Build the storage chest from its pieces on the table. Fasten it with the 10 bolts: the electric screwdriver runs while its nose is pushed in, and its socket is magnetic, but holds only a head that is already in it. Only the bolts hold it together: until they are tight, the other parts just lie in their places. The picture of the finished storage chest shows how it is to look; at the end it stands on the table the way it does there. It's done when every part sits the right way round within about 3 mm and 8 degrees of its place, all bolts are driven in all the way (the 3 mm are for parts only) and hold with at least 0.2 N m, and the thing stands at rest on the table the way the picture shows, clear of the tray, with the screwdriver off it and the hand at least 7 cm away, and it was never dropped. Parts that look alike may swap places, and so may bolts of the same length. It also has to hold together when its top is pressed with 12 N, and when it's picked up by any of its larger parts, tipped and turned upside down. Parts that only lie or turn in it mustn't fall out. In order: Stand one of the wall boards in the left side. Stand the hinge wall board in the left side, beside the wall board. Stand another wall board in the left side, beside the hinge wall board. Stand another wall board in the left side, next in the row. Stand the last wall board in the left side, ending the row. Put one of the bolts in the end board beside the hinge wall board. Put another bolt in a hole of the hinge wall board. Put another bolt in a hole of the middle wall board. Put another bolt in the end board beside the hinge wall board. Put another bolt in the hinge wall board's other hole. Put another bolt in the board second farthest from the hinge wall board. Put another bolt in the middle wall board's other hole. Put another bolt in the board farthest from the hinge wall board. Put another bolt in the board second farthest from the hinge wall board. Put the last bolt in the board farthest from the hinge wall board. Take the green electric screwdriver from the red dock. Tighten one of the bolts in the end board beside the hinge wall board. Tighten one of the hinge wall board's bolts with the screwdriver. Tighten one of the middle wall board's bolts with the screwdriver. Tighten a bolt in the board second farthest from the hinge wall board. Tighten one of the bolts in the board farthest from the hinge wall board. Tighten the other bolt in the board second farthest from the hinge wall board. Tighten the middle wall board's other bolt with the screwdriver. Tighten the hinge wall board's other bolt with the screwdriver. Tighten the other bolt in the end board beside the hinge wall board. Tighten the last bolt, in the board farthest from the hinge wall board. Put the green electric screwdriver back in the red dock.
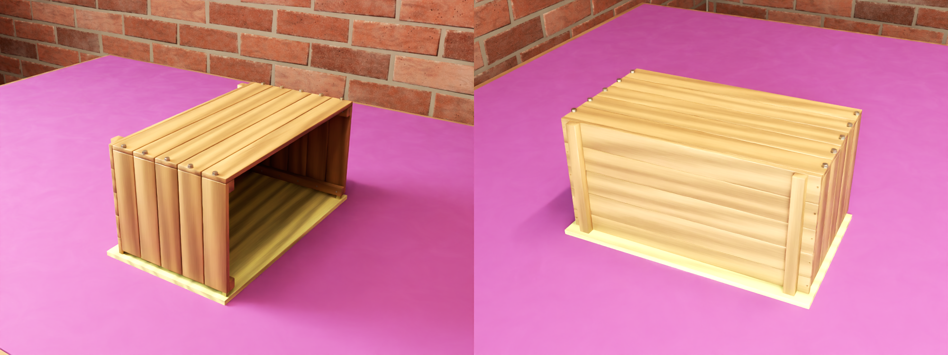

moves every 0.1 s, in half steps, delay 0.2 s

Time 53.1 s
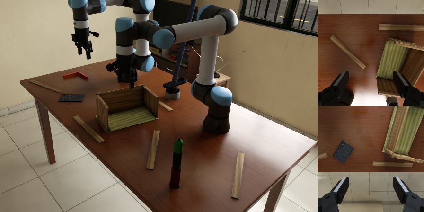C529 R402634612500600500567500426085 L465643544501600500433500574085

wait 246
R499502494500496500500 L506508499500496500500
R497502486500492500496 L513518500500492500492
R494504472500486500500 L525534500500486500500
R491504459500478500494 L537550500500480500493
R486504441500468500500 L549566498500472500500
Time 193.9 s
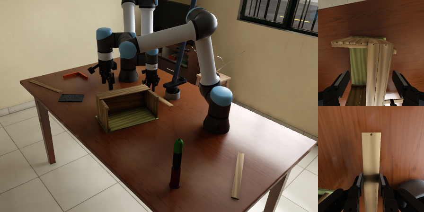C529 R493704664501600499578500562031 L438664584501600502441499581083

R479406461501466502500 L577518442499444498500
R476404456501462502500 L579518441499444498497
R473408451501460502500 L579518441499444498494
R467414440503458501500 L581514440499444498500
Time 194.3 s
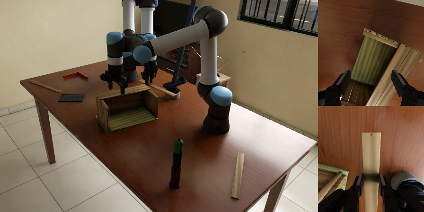C529 R489685657501600499563500578031 L454668572500600502415499552077

R462430430503458501500 L581512440499444498497
R455452418501458502500 L582512437499444498500
R449472411501458502500 L580514438499444498497
R445486407498460501500 L579514441499444498500
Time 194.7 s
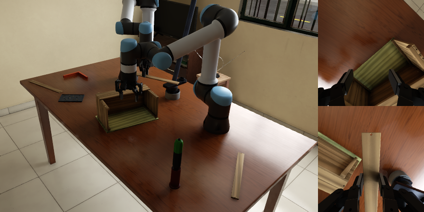C529 R483669645501600500539499592031 L470670560500600502401499517072

R443494404498462501500 L579514441498444496497
R445496404498462501500 L577516442498444496500
R446498406498460501500 L581518440499444498497
R447500408498462501500 L583516439499444498500
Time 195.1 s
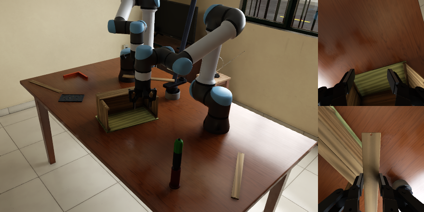C529 R470665623501600501505499600031 L489674545499600502405500469067

R446502409498462501500 L583514439499444498497
R446502409498460501500 L585514440498444496500
R447500411498462501500 L585514440498444496500
R450498413498464501500 L587514439499444498500
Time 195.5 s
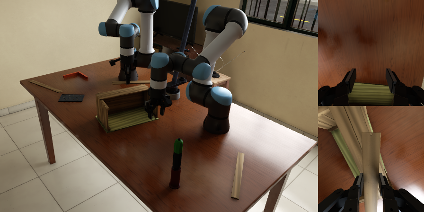C529 R458665602500600501475499597031 L507678532498600502427500432062

R457506426498470501500 L588514436499444498500
R474524453498480501500 L585512435499444498497
R488534477498490501500 L583512434500444496506
R496532493 L581514435500444496500
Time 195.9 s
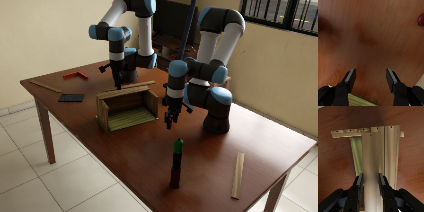C529 R448666585500600501452499588031 L526681519498600501462500408058

R500522500 L578516439499444498500
L580514438499444498500
L581512435498444496500
L581514435498444496500
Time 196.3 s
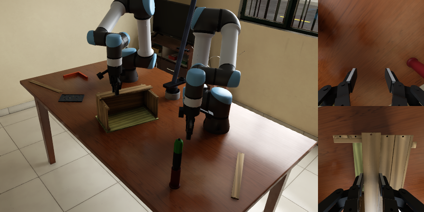C529 R447672584500600500450499586031 L544684505498600501504501400058

L580516438499444498503
L581516440499444498503
L584516441499444498494
L582516441499444498500
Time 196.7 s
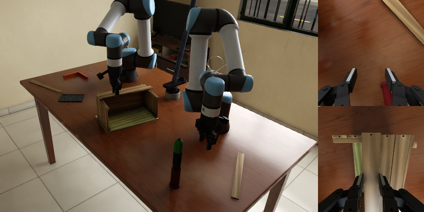C529 R447672584500600500450500587031 L562687492499600501546501411060

L581516440499444498500
L578514439499446498500
L575516441499448498500
L563522449499456498500
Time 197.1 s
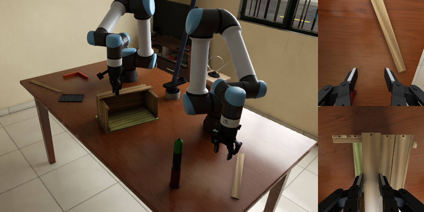C529 R447672584500600500450500587031 L578690481499600500576501435056

L548534462499468498500
L527550478499482498500
L512554489499492498500
L503540496
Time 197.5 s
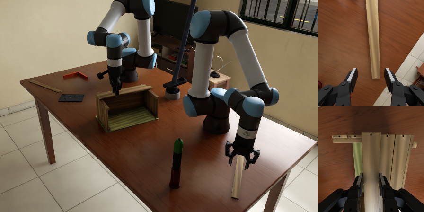C529 R447672584500600500450500587031 L592697469499600500594501465056

L499522498
L499510498
L500502500
hold
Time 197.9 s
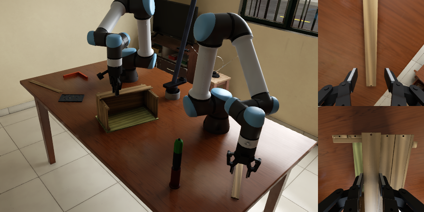C529 R447672584500600500450500587031 L593705469500600500594500466056

hold
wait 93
R501502502
R501508502
R502512499499498503500
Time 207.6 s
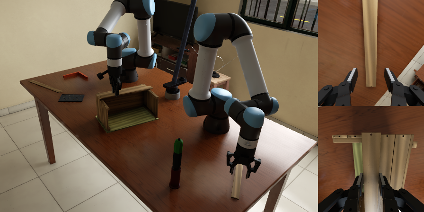C529 R447672584500600500450500587031 L593705469500600500594500466056

R500512500
R500510500
hold
hold
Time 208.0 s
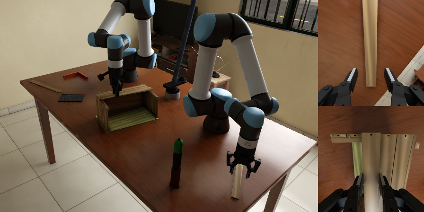C529 R447674584498600500449499586031 L593705469500600500594500466056

hold
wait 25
R500502500
R500504500
R500506500
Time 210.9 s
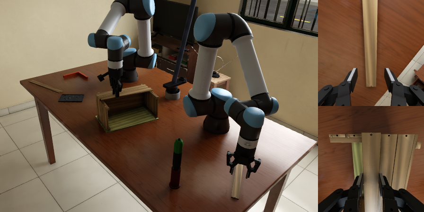C529 R447675584498600500449499586031 L593705469500600500594500466056

R500504500
R500504500
R502504499
R502506499
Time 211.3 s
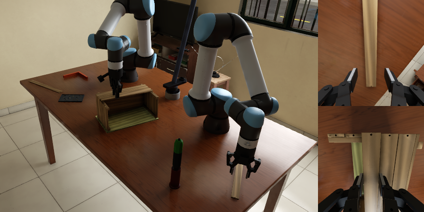C529 R447676584498600500449499586031 L593705469500600500594500466056

R500506500
R500504500
R500504500
hold
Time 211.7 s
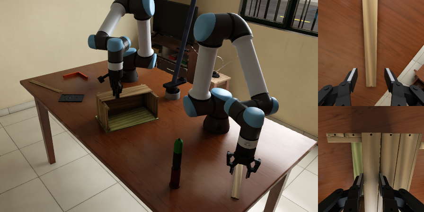C529 R447677584499600500449499586031 L593705469500600500594500466056

R500500500
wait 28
R501500502
hold
hold
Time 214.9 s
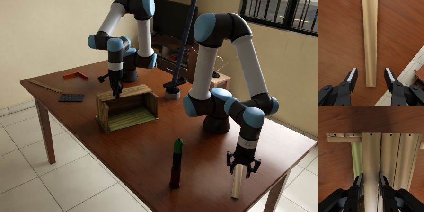C529 R448677584499600500449499586031 L593705469500600500594500466056

R500500500
hold
hold
hold
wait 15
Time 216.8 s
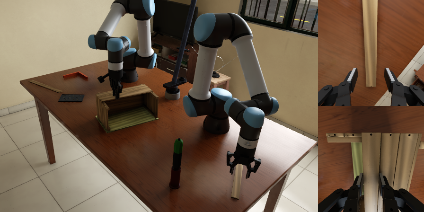C529 R447677584499600500449499586031 L593705469500600500594500466056

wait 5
R500500500500500500515
hold
hold
R500500500500500500495
hold
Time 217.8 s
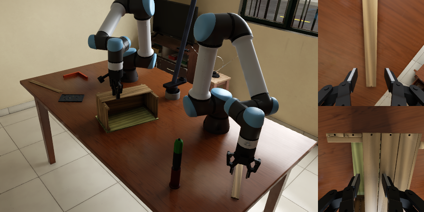C529 R447677584499600500449499586046 L593705469500600500594500466056

hold
hold
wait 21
R500500500500500500504
R500494500
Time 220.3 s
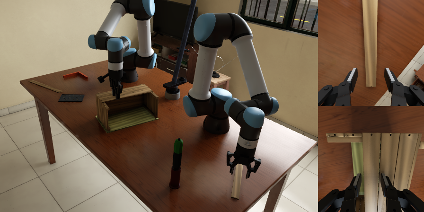C529 R447677584499600500449499586040 L593705469500600500594500466056

R500486500500500500508
R507478505
R521476514500500500509
R541478525
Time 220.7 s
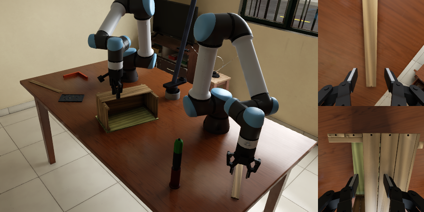C529 R448675584499600500449499586053 L593705469500600500594500466056

R564488538502500499508
R578496546
R587496550500498500509
R587496550
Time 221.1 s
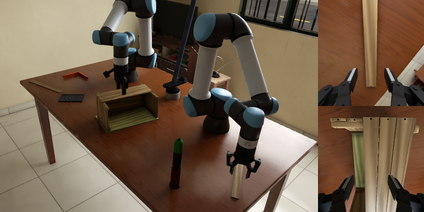C529 R458671590499600500449499586070 L593705469500600500594500466056

R583496548500500500504
R576498543
R563498536
R544498526
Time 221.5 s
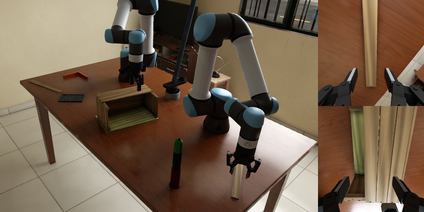C529 R477671601498600500449499586083 L593705469500600500594500466056

R527498517
R514498508
hold
hold
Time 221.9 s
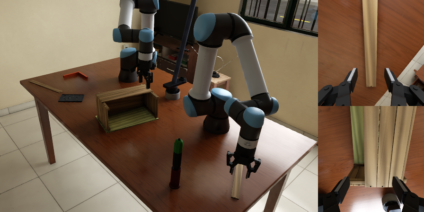C529 R485670606498600500449499586083 L593705469500600500594500466056

R500500500
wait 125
L500500500500500500503
L500506500
L500514500500500500492
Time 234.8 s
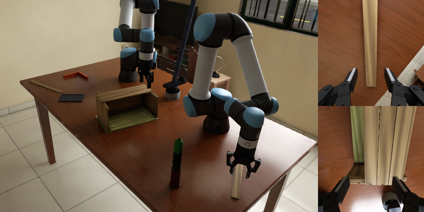C529 R486670606498600500449499586083 L593705469500600500594500466056

L500526500
L500538500498498501488
L498540501
L498532501
